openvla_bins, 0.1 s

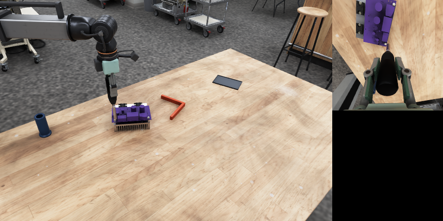R -199 -77 921, -3 79 62, 42 57 -71, 33. Base. Camera 723, 4 -79 -61

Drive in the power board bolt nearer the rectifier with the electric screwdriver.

127 126 131 128 128 128 41 128 128 128
